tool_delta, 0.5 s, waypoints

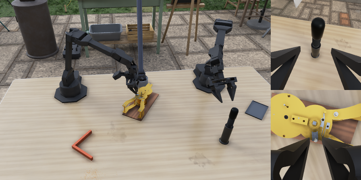R 5 818 1070, 17 98 -4, -18 0 -98, 22. L 446 700 853, 18 66 -73, -97 0 -24, 56. Camera 918, 0 60 80, 100 0 0

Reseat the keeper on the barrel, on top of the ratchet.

R498498515500500500501 L500500500
